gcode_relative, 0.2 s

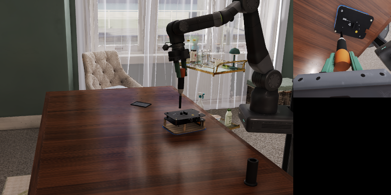R 522 192 1064, -17 13 -98, -63 -78 0, 38. Base. Camera 564 1811 1403, 8 -96 -27, -100 -8 1

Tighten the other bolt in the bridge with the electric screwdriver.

G91 G1 X9.9 Y22.6 Z-9.6 A0.0 B0.0 C0.0 S27.5
